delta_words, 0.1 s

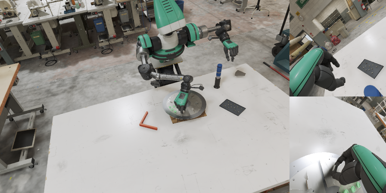R 136 992 950, 1 100 0, -58 1 -82, 5, tips 15 32 124, 16 60 125, 7 45 63, -10 43 56, -22 42 51. L 503 796 1218, 11 91 -41, -24 42 88, 18, tips 15 -24 125, 15 -70 126, 6 -43 74, -10 -40 66, -21 -39 59. Base. Camera 1064, -8 66 75, 99 13 0

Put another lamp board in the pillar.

R right 1 down 6 near 1 tipaway 0 close 5t502511497i501489496m500500500r500499501l501499500 L right 0 open 1t500500500i500500500m500500500r500500500l500500500 B500500500
